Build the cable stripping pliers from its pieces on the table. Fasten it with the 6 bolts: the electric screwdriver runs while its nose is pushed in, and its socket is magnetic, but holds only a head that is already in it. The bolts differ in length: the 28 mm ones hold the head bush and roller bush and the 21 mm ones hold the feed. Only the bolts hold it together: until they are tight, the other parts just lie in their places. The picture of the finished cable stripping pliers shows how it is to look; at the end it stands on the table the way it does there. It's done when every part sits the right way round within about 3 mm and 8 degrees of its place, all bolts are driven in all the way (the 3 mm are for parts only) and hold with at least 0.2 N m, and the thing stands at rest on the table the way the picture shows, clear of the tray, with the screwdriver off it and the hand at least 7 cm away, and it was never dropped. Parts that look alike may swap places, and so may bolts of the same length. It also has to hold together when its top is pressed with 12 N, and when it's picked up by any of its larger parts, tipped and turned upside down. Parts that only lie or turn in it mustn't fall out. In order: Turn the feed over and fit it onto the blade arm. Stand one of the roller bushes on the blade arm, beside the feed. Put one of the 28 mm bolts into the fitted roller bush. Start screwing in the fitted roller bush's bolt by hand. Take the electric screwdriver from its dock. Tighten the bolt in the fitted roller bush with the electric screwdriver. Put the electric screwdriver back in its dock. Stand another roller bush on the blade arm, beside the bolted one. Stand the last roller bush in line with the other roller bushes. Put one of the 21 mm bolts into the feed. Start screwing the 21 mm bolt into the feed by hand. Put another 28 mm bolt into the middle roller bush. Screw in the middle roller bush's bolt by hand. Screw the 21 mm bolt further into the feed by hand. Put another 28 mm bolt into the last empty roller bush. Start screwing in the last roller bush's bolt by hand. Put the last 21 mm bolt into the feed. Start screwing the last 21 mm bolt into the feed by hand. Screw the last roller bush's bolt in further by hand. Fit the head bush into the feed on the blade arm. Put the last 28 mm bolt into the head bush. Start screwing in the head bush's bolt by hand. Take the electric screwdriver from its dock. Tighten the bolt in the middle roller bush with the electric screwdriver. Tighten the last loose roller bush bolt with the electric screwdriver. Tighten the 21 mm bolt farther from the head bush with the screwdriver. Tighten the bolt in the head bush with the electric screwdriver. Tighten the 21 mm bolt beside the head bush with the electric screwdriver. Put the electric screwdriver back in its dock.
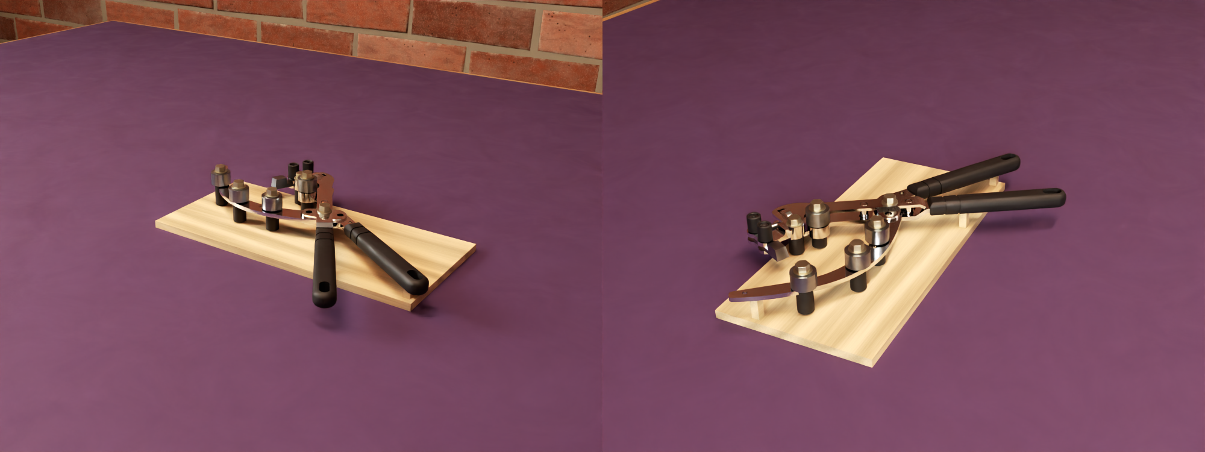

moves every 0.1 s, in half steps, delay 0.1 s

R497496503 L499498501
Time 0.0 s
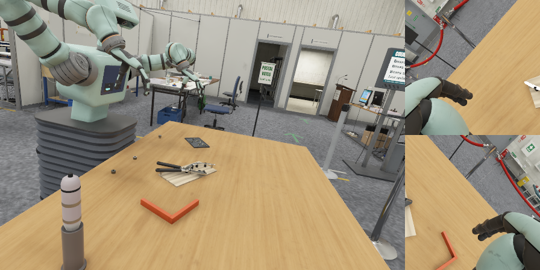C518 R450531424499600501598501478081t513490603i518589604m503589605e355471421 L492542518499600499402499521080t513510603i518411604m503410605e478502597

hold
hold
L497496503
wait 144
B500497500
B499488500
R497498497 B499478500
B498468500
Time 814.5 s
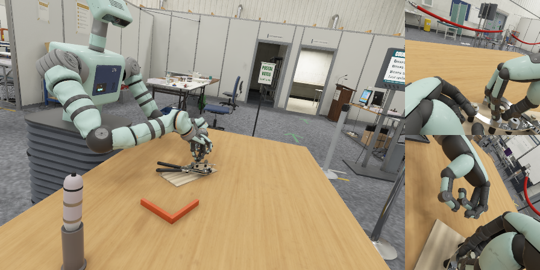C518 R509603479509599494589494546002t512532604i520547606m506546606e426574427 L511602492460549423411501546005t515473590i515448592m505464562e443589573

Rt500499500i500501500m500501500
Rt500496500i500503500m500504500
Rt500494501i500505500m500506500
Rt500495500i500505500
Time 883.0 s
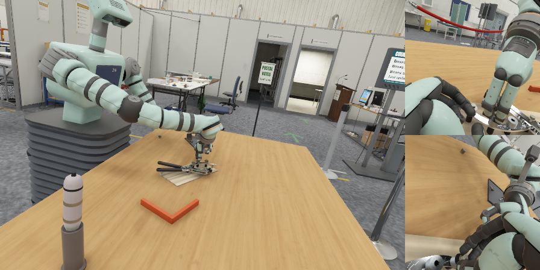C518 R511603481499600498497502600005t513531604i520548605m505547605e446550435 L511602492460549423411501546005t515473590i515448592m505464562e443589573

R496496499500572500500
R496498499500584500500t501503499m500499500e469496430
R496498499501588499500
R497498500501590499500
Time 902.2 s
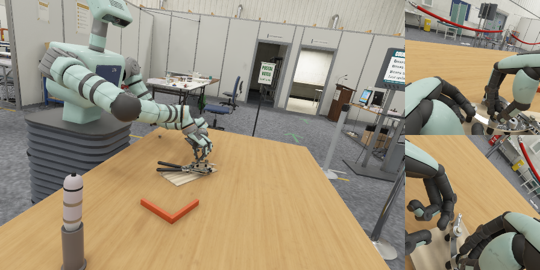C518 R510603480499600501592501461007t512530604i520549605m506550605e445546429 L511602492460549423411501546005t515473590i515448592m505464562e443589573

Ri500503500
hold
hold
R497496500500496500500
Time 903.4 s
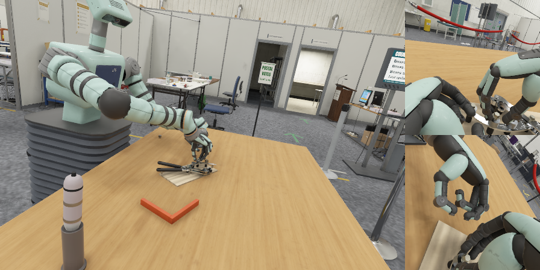C518 R510604480498600498582503557013t513527605i520552605m505552605e440541418 L511602492460549423411501546005t515473590i515448592m505464562e443589573

R501494499503410500500
R500496500501410501500
R499496501503410500500
R497496503503412500500
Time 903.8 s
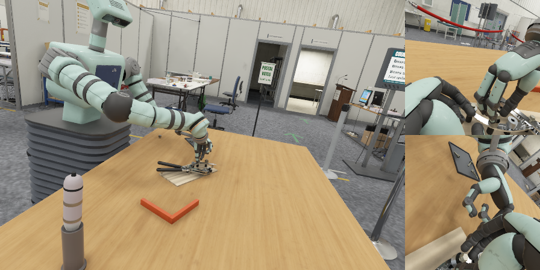C518 R511603480499600498535502594013t512527605i520552605m505552605e441545422 L511602492460549423411501546005t515473590i515448592m505464562e443589573

R497496503500430500500
R499496501500452500500
R497496500500474500500
hold
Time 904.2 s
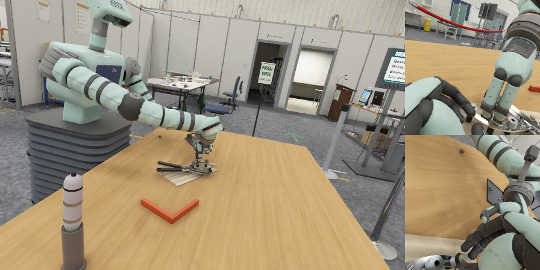C518 R511603481499600500487500599013t512527605i520552605m505552605e448547439 L512602493460549423411501546005t515473590i515448592m505464562e443589573

R496496499497500500500
Rt500504500i500496500m500497500
Rt500505500i500495500m500495500
Ri500495500
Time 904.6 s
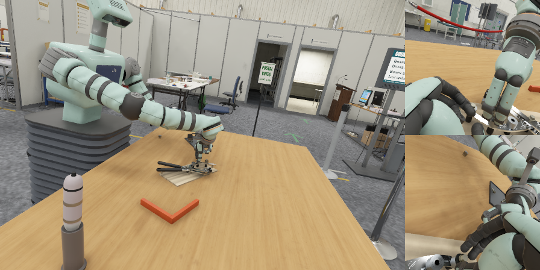C518 R511603481499600499487501599008t513529605i520550606m506550605e448546439 L511602492460549423411501546005t515473590i515448592m505464562e443589573

Rt500504499i500498499m500498499
R497496500500504500500t501504498i500498499
R496498499500522500500t501505498i499497499m500499499
R496498499500542500500t500504499
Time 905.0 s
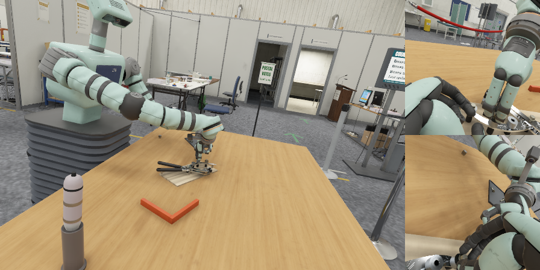C518 R511603481499600499491501600004t513531604i520548605m505548604e448546439 L511602492460549423411501546005t515473590i515448592m505464562e443589573

R496498499500566500500m500499500e475498430
R496498499499584499500
R497498500499590499500t501503499
R497498500501590499500
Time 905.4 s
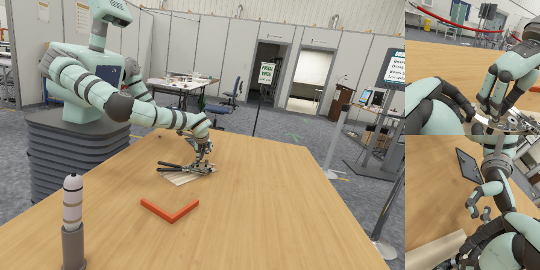C518 R511603480498600498551503586003t512532604i520548605m505547604e441543421 L511602492460549423411501546005t515473590i515448592m505464562e443589573

R496498502501590499500m500499500
R494500503503588500500
R496500502501590499500t502503500
R496498502500592500500
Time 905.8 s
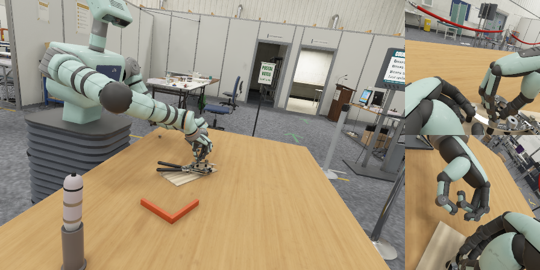C518 R510603480498600500591502542003t511532604i520547605m505547604e441537418 L511602492460549423411501546005t515473590i515448592m505464562e443589573

R499498501500592500500
R499500501499586499500t503503499
R497498503499570499500
R497498503497550500500
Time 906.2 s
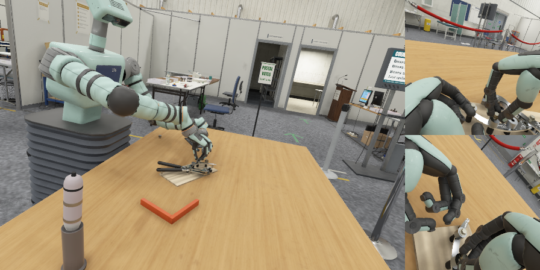C518 R510603480499600502596501472002t512532604i520548605m505546604e445541426 L511602492460549423411501546005t515473590i515448592m505464562e443589573

R499498501497526500500
hold
R497498500499502501500
hold
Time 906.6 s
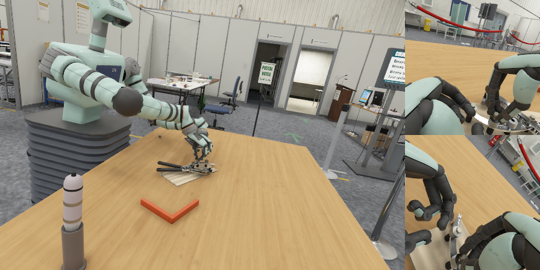C518 R510603480499600501592501461002t512532604i520548605m505546604e446541429 L511602492460549423411501546005t515473590i515448592m505464562e443589573

hold
hold
Rt501501500i500499500
Rt500499500i500501500
Rm500501500
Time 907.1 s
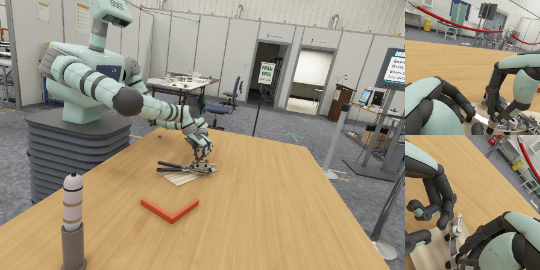C518 R510603480499600501592501461003t512532604i520548606m505546604e446541429 L511602492460549423411501546005t515473590i515448592m505464562e443589573

Rt500498500i500502500m500502500
Rt500498500i500503500m500503500
Rt500497500i500503500m500504500
hold
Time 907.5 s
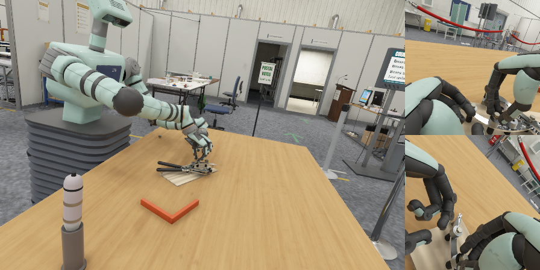C518 R510603480499600501592502461008t512529604i520551605m505549604e446541429 L511602492460549423411501546005t515473590i515448592m505464562e443589573

Rm500502501
R497498500500488500500t501499500m500502501e498494496
R500498500500468500500t501499500
R499496499500446500500
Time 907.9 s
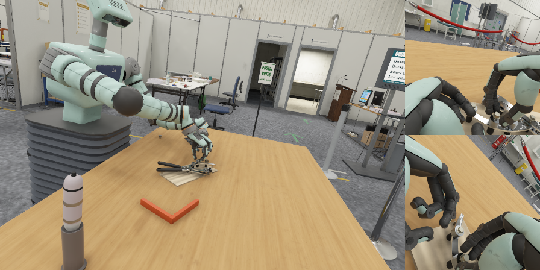C518 R510603480499600501596502472012t513527604i520552605m505552605e445540427 L511602493460549423411501546005t515473590i515448592m505464562e443589573

R499496499500424500500
R499496499503412500500
R499496499501410501500
R499496499501410501500
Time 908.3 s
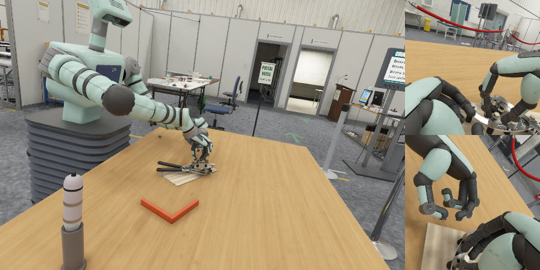C518 R510604480497600499594503534012t513527604i520552605m505552605e441538419 L511602492460549423411501546005t515473590i515448592m505464562e443589573

R500496500503412500500
R501494499501414499500
R501494499501412499500
R500496500503410500500
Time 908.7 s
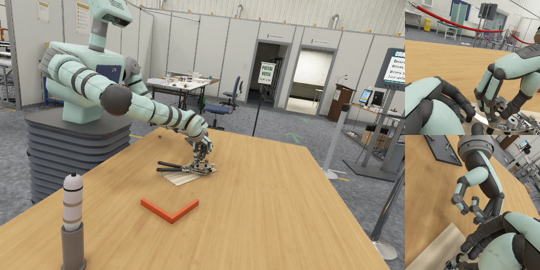C518 R511603480498600498552503585012t513527604i520552605m505552605e442541421 L511602492460549423411501546005t515473590i515448592m505464562e443589573

R499496501503408500500
R497496503501418501500
R494496503500438500500
R496496502499460499500
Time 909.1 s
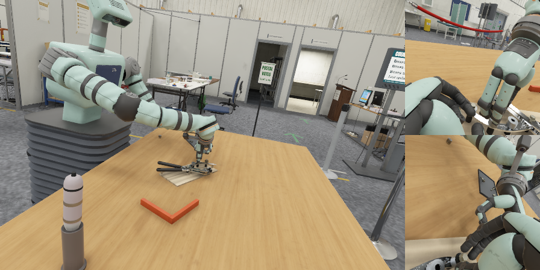C518 R511603481499600500495500600013t513527604i520552605m505552605e447546435 L512602492460549423411501546005t515473590i515448592m505464562e443589573

hold
hold
R496496499
Rt500504500i500495500m500495500
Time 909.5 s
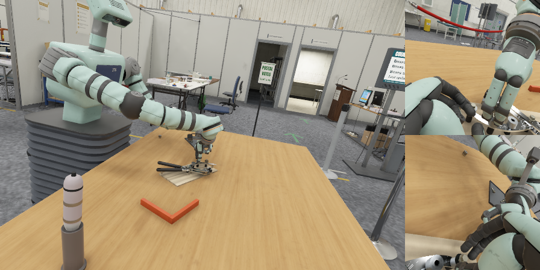C518 R511603481499600499488501599013t513527604i520552605m505552605e448546439 L511602492460549423411501546005t515473590i515448592m505464562e443589573

R497496500500500500500
Rt500504500
Rt500504499i500498499m500499499
hold
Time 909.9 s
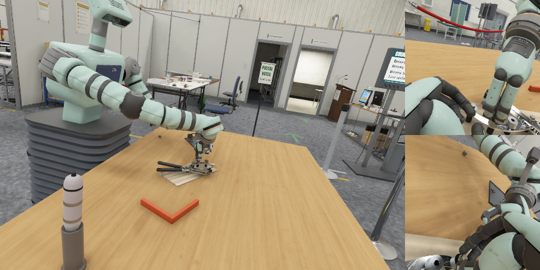C518 R511603481499600499488501599005t513530605i520548606m505547605e448546439 L511602492460549423411501546005t515473590i515448592m505464562e443589573

Rt500504499i500497499m500499500
R496498499500510500500m500499500
R494498500500528500500
R494496500500552500500e481496438
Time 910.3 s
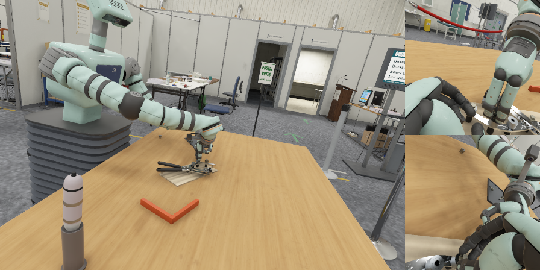C518 R511603481499600499498501600003t512531604i521547605m505547605e446546435 L511602493460549423411501546005t515473590i515448592m505464562e443589573

R496498499499574499500t501504499
R499498499499586499500
R497498500500590500500m500499500
R496498502501590499500
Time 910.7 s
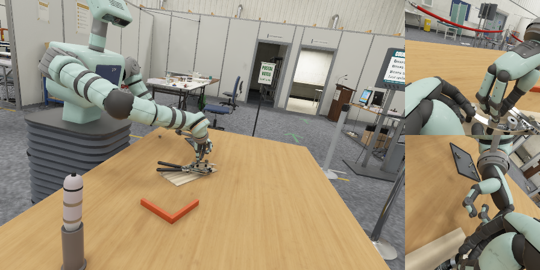C518 R511603480498600498549503587003t512531604i521547605m505547605e442542423 L511602492460549423411501546005t515473590i515448592m505464562e443589573

R494498503501584499500
R494500503503582500500e501498499
R496500502503588500500
R499498501500592500500
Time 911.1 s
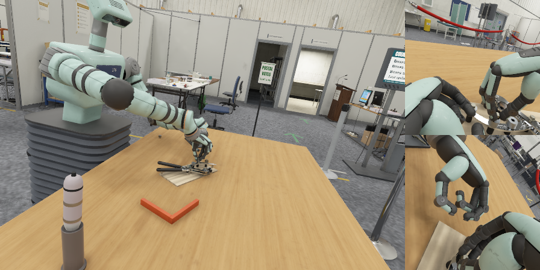C518 R510603480498600501595502531001t513533604i520546605m505547605e442536419 L511603492460549423411501546005t515473590i515448592m505464562e443589573

R500498503499592499500i499499500
R499498501499584499500
R499498501499566499500
R499498501497544500500
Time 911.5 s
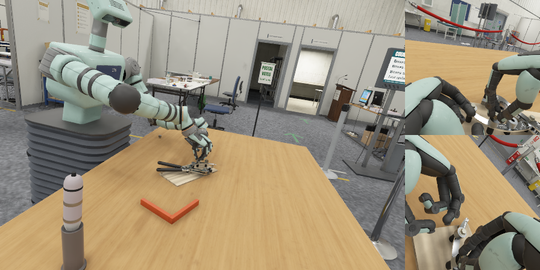C518 R510603480499600502596501470001t513533604i520546605m505546605e446539427 L511602492460549423411501546005t515473590i515448592m505464562e443589573

R497498500499522501500
hold
hold
hold
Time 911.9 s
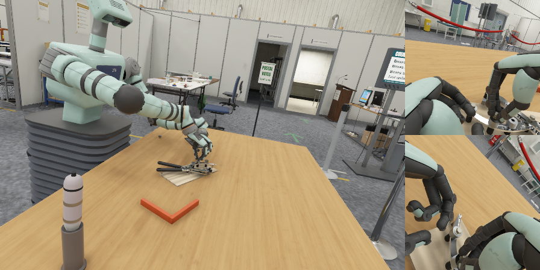C518 R510603480499600502592502461001t513533604i520546605m505546604e446539429 L511602492460549423411501546005t515473590i515448592m505464562e443589573

hold
Rt500501500i500500499
Rt500498500i500503500m500503500
Rt500495501i500506501m500505501
Rt500494501i500506501m500506501
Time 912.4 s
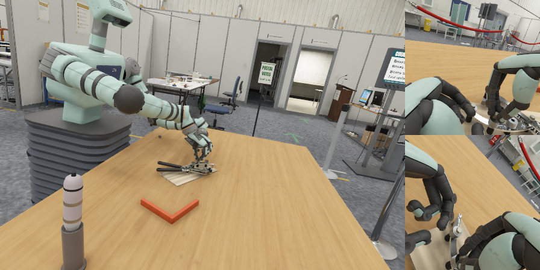C518 R510603480499600501592502461003t513532604i520547605m505547604e447539430 L511602492460549423411501546005t515473590i515448592m505464562e443589573

Ri500505500m500505501
Ri500502500m500502500
Rt500499500
hold
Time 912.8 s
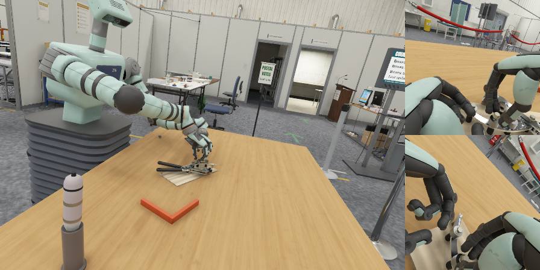C518 R510603480499600502592502461013t513527605i520553605m505552605e447540430 L511602492460549423411501546005t515473590i515448592m505464562e443589573

R499496501500486500500
R499498501500466500500
R499498499500444500500e485492467
R497496497500424500500
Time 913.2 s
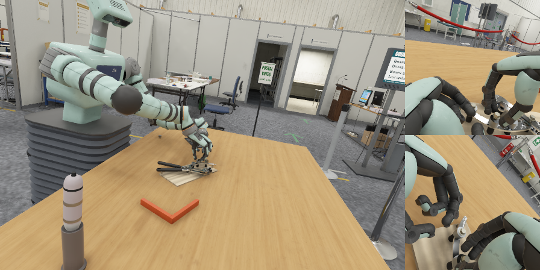C518 R510604480498600501599502485013t513527605i520553606m505552605e445539425 L511602493460549423411501546005t515473590i515448592m505464562e443589573

R496496499500412500500
R496498499501408501500
R499498499501410501500
R500496497503414500500
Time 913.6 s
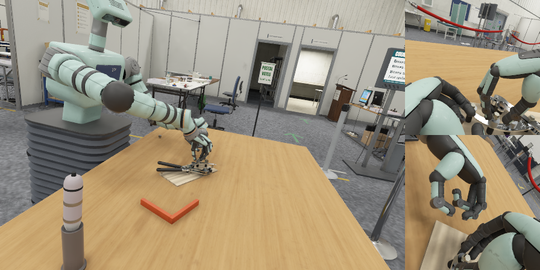C518 R510604480497600499586503551013t513527605i520553606m505552605e442536419 L511602492460549423411501546005t515473590i515448592m505464562e443589573

R503494497501414499500
R501494499501410499500
R499496501501408501500
R499496501503408500500
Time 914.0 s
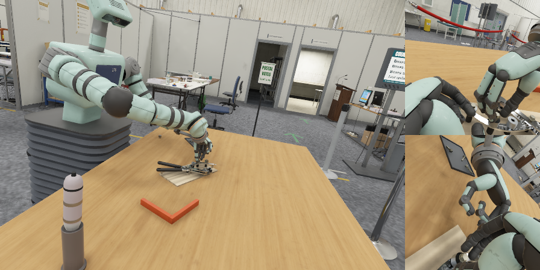C518 R511603480499600498535502594013t513527605i520553606m505552605e443543424 L511602492460549423411501546005t515473590i515448592m505464562e443589573

R497496503503420500500
R496496504500440500500
R494496503497464500500
R494496500497486500500
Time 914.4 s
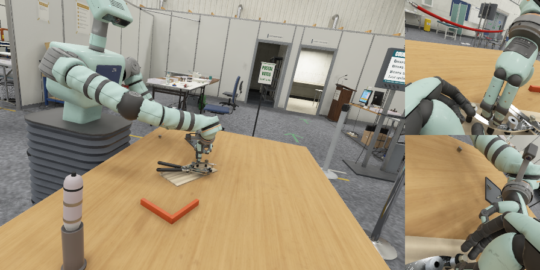C518 R511603481499600499489501599013t513527605i520553606m505552605e448545438 L512602492460549423411501546005t515473590i515448592m505464562e443589573

R496496499
R497498500500500500500t500502500i500498500
Rt500505500i500494500m500495500
R497496500
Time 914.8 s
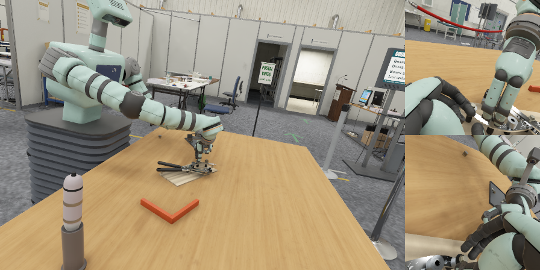C518 R511603481499600499487501599010t513528605i520551606m505551605e448545439 L511602492460549423411501546005t515473590i515448592m505464562e443589573

hold
Rt500505498i500498499m500501499
R496496499500512500500
R496496499500532500500t501506499i500497499m500499500
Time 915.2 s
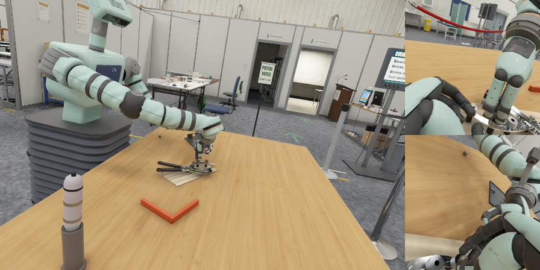C518 R511603481499600499491501600005t512531604i520548605m505549604e447545437 L511602492460549423411501546005t515473590i515448592m505464562e443589573

R497498500499554499500t501505499i500496499m500498500e481494438
R497498500499576499500
R497498500500588500500
R496498502501590499500
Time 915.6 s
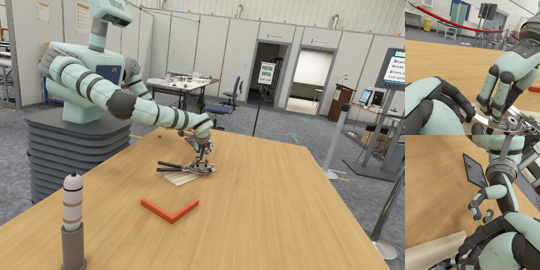C518 R511603480498600498544503590002t512532604i521547605m505547604e442541422 L511602492460549423411501546005t515473590i515448592m505464562e443589573

R497498503501586499500t501504499i499498499
R496498502503580500500
R496498502501580501500e503494503
R497498503500586500500
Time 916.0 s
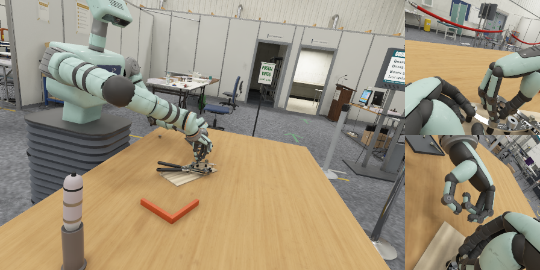C518 R510603480497600500588503547002t511533604i521547605m505548604e442533419 L511602492460549423411501546005t515473590i515448592m505464562e443589573

R499498501500592497500
R499498501500592497500
R500498503499584499500
R500498503497566500500
